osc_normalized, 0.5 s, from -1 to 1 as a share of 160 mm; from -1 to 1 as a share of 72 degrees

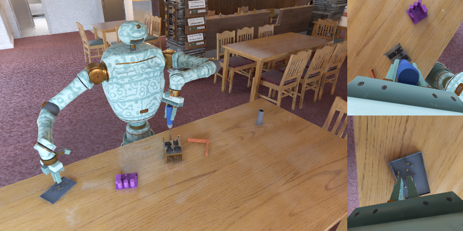R 372 -581 47, 0 0 -100, 89 46 0, 13. L 439 30 253, 12 -31 -94, -94 -35 0, 32. Base. Camera 1409 -492 930, -74 42 -52, 50 86 -2

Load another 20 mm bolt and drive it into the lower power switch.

[0.000, 0.000, 0.000, 0.000, 0.000, 0.000, 0.76, 0.002, -0.003, -0.071, 0.000, 0.000, 0.000, 1.00, 0.000, 0.000, 0.000]
